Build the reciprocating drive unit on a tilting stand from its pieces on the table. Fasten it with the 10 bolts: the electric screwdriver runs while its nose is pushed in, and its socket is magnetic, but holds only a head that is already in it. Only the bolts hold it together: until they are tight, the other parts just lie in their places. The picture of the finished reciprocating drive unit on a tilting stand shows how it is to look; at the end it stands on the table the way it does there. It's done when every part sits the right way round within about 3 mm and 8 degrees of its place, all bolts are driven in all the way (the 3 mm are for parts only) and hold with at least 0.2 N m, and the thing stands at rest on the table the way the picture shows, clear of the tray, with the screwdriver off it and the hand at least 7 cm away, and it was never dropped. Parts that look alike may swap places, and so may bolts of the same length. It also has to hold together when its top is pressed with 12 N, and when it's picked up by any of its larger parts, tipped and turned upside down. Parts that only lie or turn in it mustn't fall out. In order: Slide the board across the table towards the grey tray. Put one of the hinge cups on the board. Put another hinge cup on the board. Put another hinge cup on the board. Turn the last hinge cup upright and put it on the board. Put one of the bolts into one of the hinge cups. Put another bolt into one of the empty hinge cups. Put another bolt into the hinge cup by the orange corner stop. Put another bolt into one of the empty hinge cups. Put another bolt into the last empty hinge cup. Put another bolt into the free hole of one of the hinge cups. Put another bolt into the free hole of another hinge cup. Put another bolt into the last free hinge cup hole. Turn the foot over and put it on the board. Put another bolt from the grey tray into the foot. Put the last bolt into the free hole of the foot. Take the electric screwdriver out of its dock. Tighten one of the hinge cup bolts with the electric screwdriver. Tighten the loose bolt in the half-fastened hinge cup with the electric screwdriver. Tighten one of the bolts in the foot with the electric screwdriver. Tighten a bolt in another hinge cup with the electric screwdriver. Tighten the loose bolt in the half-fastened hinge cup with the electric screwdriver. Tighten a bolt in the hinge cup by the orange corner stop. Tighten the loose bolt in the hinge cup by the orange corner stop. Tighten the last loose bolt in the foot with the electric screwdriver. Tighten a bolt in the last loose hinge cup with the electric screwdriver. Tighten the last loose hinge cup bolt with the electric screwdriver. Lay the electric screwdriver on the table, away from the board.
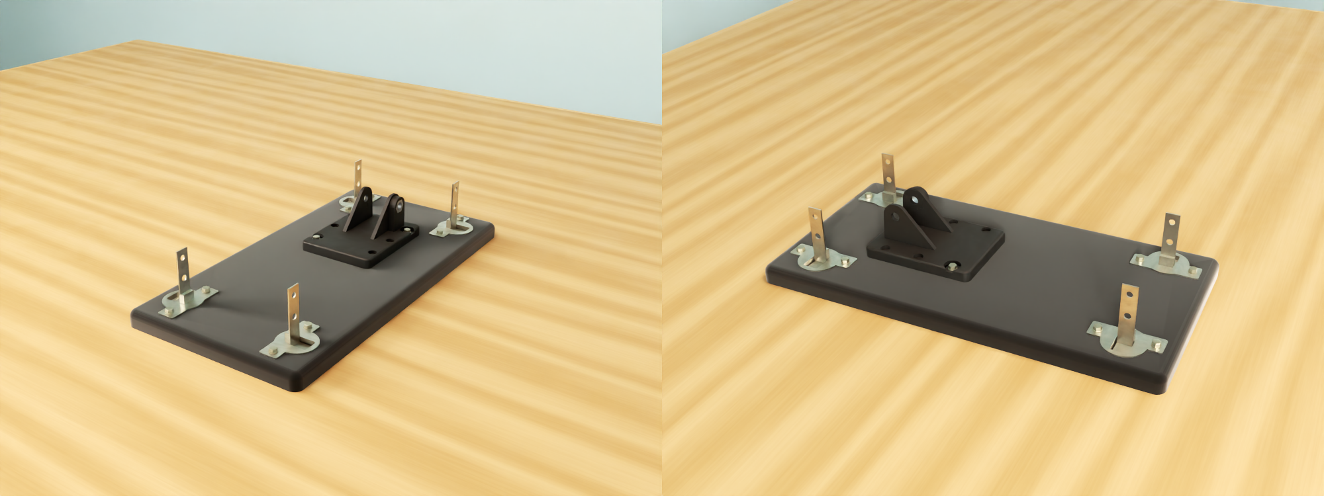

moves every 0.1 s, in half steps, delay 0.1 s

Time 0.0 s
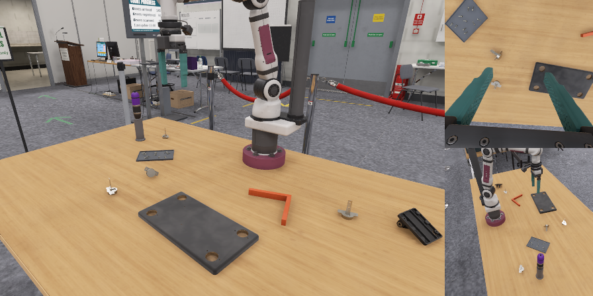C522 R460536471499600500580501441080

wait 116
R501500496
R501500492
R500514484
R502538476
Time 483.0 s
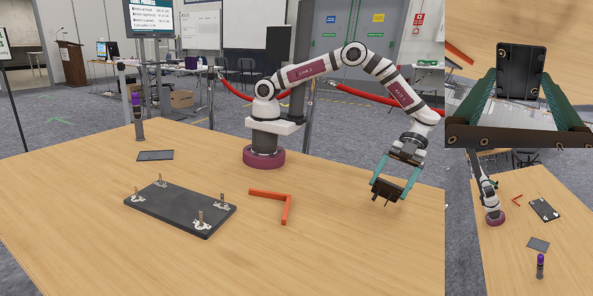C522 R612598417441564450575520437068

R500508500469516508500
R498510502469518508500
R498514500469518508500
R498520500477512505500
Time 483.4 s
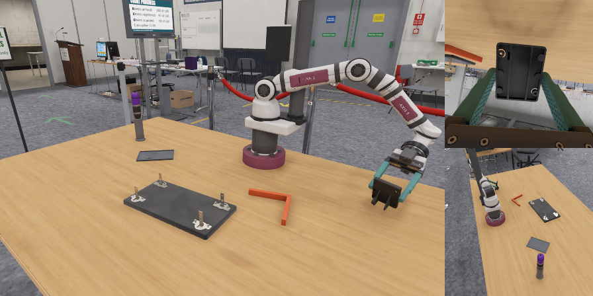C522 R612600417431548446564508424068

R500526502488506502500
R500518502
R500508500
hold
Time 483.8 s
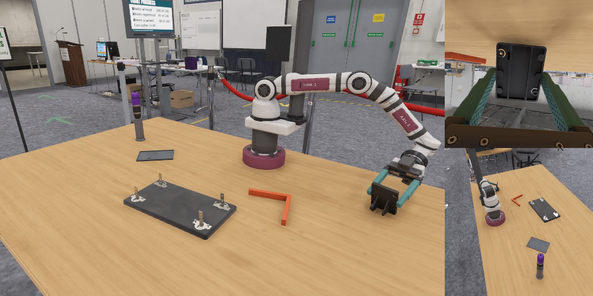C522 R611604418427542446561502421068

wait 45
R500500498
R500502498
R500504498
R500506500
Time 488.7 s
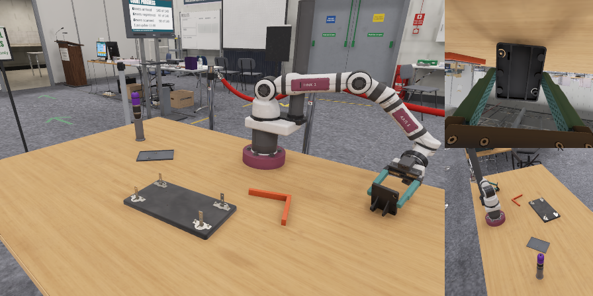C522 R611605417427542446561502421068

R500506500
hold
hold
hold
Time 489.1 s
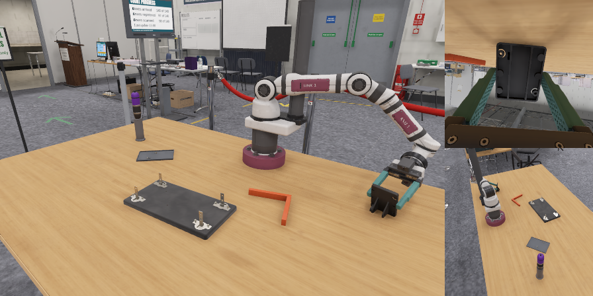C522 R611606417427542446561502421068

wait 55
R500502500500500500514
hold
hold
hold
R500500500505500495500
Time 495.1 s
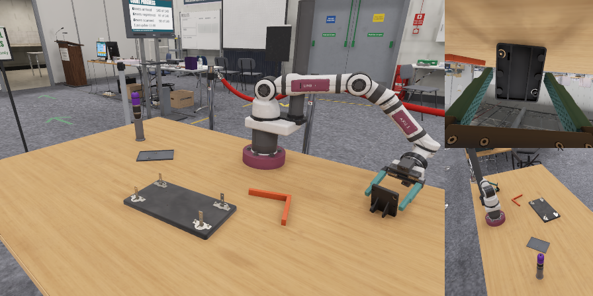C522 R611606417427542445561502421080

R500502498513500484500
R500504498520500475500
R500506500522500471500
R502506500522500471500
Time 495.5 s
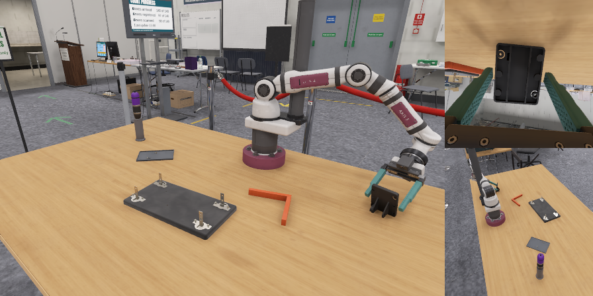C522 R611607417434556450561502421080

R500506500522500471500
R500504500522500471500
R500504500524502471500
R500506500524502471500
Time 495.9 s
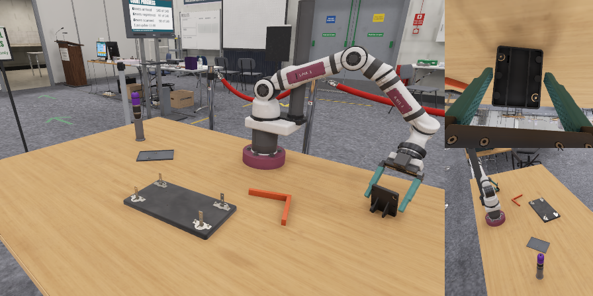C522 R611608417449576461562502422080

R500506500522500471500
R500504500522500471500
R500504500522500471500
R500504500522500471500
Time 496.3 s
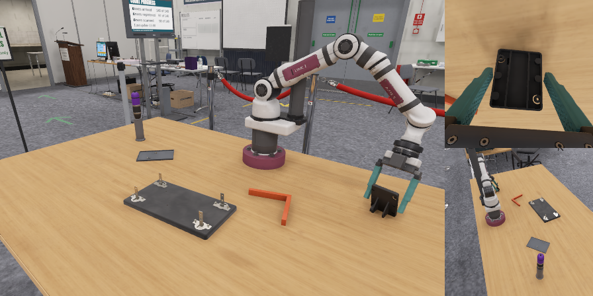C522 R611609417467591476562502422080

R500504502522500471500
R500504502522500471500
R498504502522500471500
R498504500522500471500
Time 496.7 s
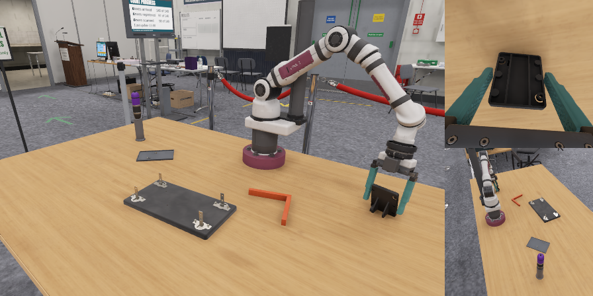C522 R611610417487599492563501422080

R500506500524500471500
R500506500524500471500
R500504500522500471500
R500504502522500471500
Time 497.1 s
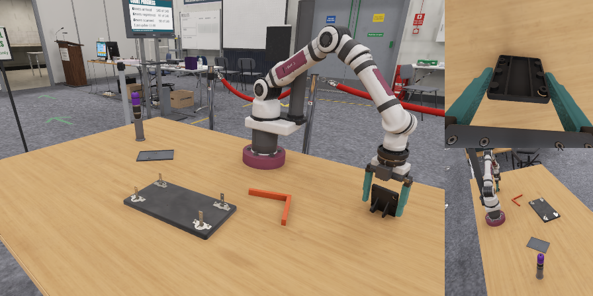C522 R610612417509599509563501422080

R500504502522500473500
R500504500522500473500
R500504500520500471500
R500504502522500471500
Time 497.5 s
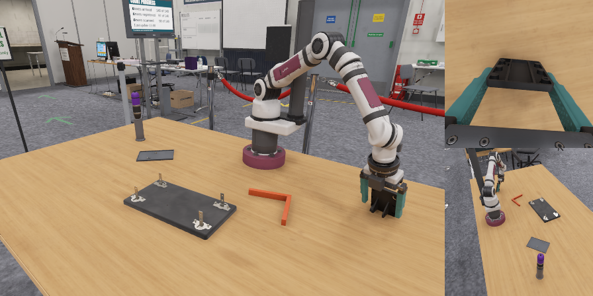C522 R610613417529592525563501422080

R500504500522500471500
R500504500522500471500
R500504500522500471500
R498504500522500471500
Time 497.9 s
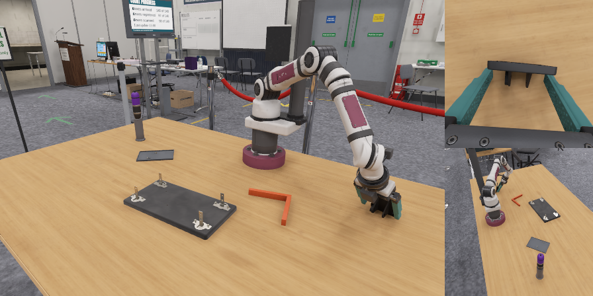C522 R611614417548579539563500422080

R498502502520502471500
R498502502520502471500
R498504502522500471500
R500504502518500476500
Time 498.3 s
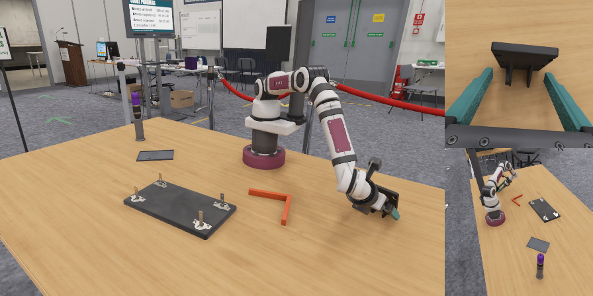C522 R610615417563559550563499422080

hold
hold
hold
hold
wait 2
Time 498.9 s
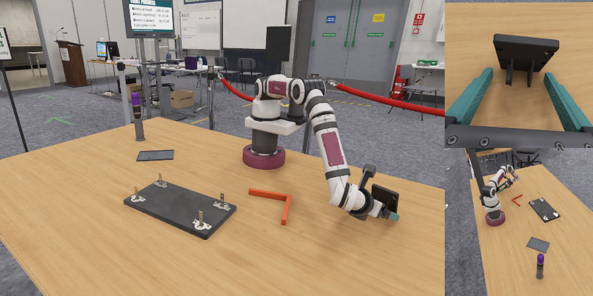C522 R610615417567551553563499422080

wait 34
R498500500502500500460
R498500500502500500460
R500500500500500500460
R500500500500500500460
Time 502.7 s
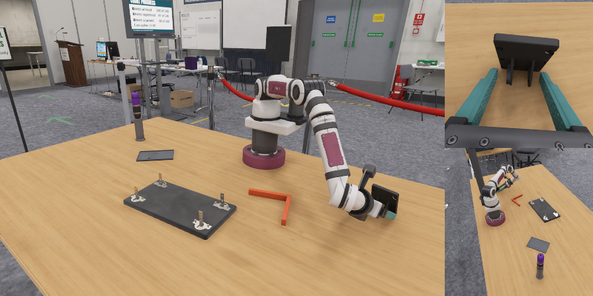C522 R610615417567551554563499422057

R500500500500500500460
R500500500500500500463
hold
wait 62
R500486500
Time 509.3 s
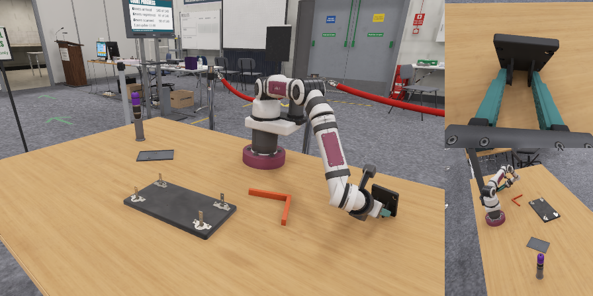C522 R610615417567551554563499422036

R498468500
R488450496500500502500
R473438488499502504500
R455436479501504510500
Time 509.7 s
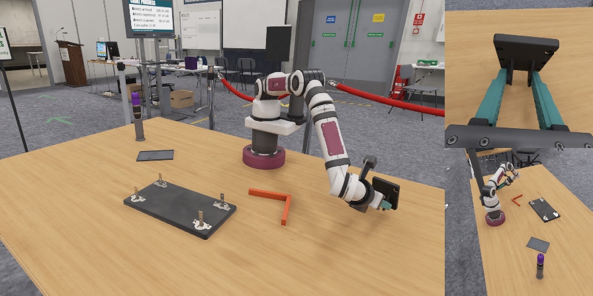C522 R608607416567552553562499422036

R435444472502506516500
R420458468501508522500
R412468467500510528500
R410478467499512532500
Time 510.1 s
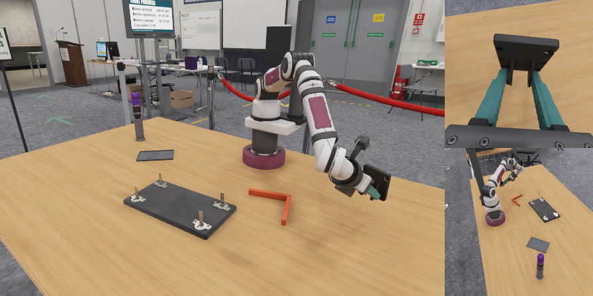C522 R594596410563561549557507418036

R413486471499512534500
R413494475499512536500
R410498479499514536500
R410498483497514536500
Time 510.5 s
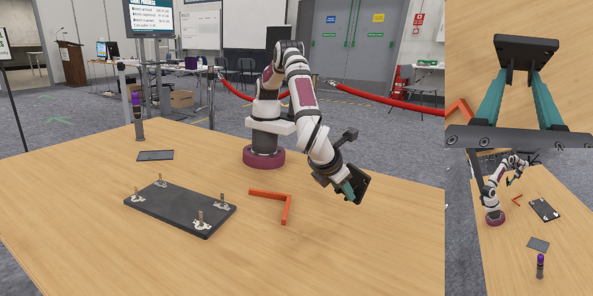C522 R575593405550575542545519413036

R409498487497512536500
R408500491499512536500
R408502495499514534500
R408502497499514534500
